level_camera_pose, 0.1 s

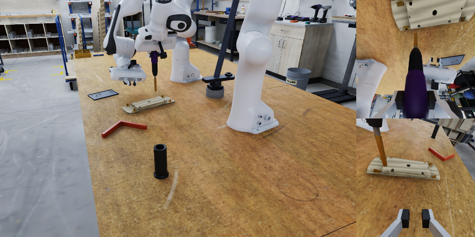R -255 434 1337, 37 48 -79, -83 -21 -52, 19. L -119 263 1275, -21 89 41, -89 0 -45, 34. Camera 509, 0 44 90, 100 0 0
R436608584537548421417479448019 L470566569479589541411500455034

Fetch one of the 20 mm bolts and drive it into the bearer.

R429609587532568433432467434019 L477570570479589541411500455000
